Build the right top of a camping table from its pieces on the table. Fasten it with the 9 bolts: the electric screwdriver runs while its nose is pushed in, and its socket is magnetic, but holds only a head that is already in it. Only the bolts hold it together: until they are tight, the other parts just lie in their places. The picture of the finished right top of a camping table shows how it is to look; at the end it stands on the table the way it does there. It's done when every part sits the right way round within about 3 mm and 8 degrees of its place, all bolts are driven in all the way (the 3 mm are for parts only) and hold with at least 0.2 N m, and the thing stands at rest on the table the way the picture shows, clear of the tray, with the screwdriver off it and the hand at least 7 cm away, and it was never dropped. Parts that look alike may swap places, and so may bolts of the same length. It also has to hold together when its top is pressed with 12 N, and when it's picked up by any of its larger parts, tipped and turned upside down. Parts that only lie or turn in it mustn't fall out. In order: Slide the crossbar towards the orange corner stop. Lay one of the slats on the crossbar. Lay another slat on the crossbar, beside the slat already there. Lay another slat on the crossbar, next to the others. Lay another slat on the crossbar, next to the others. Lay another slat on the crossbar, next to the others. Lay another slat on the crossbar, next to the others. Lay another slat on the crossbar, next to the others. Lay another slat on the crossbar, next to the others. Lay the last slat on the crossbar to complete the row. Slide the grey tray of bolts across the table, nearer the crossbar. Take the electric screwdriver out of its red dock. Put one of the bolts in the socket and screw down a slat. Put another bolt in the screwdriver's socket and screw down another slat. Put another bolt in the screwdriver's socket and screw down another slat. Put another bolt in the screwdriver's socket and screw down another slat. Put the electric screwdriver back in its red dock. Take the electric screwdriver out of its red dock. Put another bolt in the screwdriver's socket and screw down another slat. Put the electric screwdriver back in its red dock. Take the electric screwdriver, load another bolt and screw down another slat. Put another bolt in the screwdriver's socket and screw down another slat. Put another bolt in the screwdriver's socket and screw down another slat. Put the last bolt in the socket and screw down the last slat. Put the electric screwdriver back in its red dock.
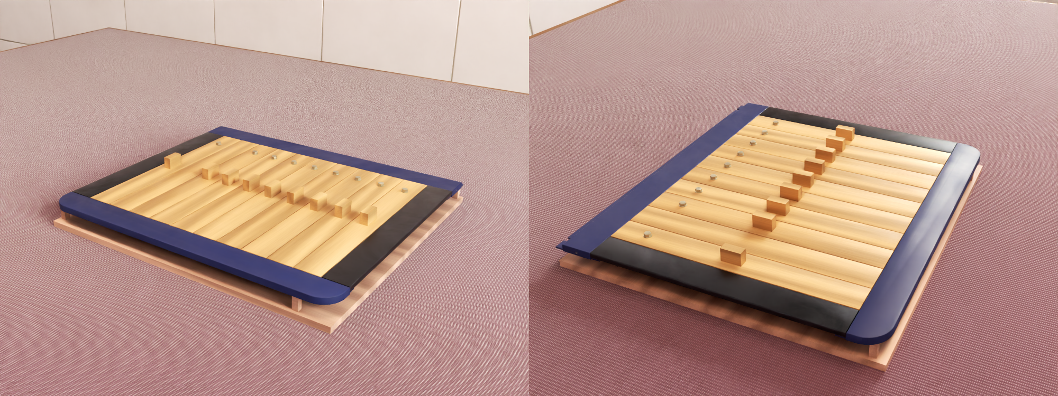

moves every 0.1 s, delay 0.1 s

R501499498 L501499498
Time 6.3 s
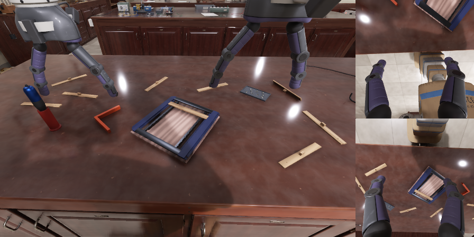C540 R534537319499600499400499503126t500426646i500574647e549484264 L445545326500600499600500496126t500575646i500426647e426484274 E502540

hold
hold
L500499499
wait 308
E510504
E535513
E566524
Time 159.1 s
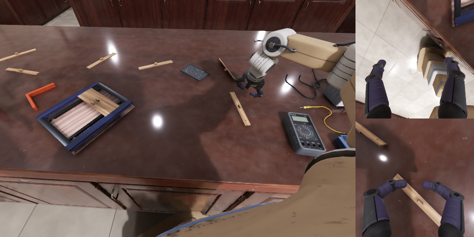C550 R580628393517593533565514425030t500476630i500523631e597552328 L371575275500600500579500561126t500575646i500426647e378502222 E472550

R492504483484528513500e470490517
R494502487487527511500
R495501490490522508500e473492511
R496502491492518506500
R497499494495513503500
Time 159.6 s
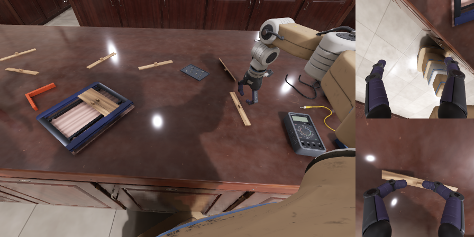C550 R577631386504600504522503403030t500476630i500523631e585549334 L371575275500600500579500561126t500575646i500426647e378502222 E472550

R498500495497508502500
hold
hold
hold
hold
hold
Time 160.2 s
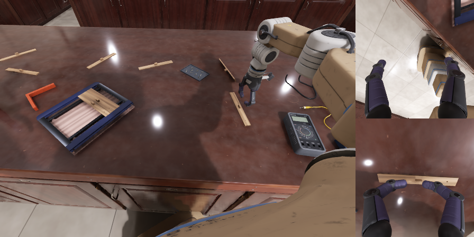C550 R576631385502600499512499401030t500476630i500523631e582549335 L371575275500600500579500561126t500575646i500426647e378502222 E472550

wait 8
R499499497
R497501496500501500500e499498501
R495505494
R493509491500501500500
R493513490e503504499
R495514492500501501500
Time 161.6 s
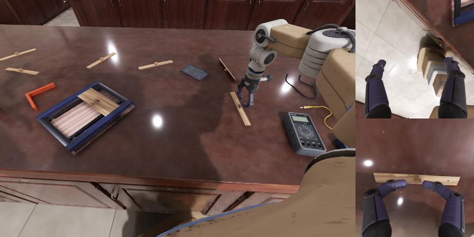C550 R574634383502600499511499401030t500476630i500523631e585549334 L371575275500600500579500561126t500575646i500426647e378502222 E472550

R497511495500501501500
R499507497
R499504498
R500501499
hold
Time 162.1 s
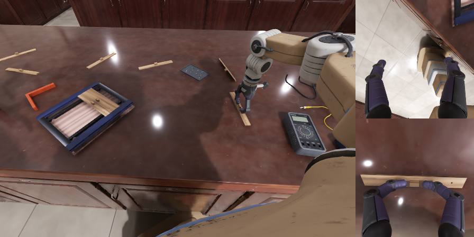C550 R573640382501600499510499400030t500476630i500523630e585551334 L371575275500600500579500561126t500575646i500426647e378502222 E472550

hold
Rt500507500i500495500
hold
hold
Ri500496501
